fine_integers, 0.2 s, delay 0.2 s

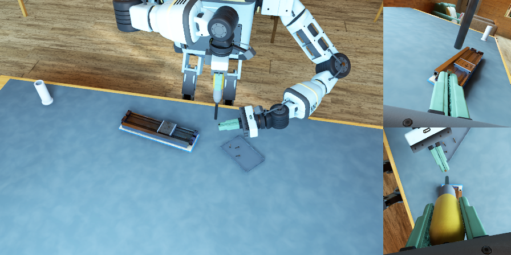R 464 89 321, 0 -1 -100, 100 8 0, 34. L 459 113 106, 25 -95 -17, -96 -26 4, 2. Base. Camera 1236 161 1013, -63 -13 -76, -19 98 -1
46423,8938,32128,21321,22985,-89,3432,45923,11285,10647,15604,-11457,12646,169,0,0,0

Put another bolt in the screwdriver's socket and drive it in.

46420,8929,32212,21325,22989,-96,37,45969,9883,10973,15182,-11673,13090,47,0,13,0
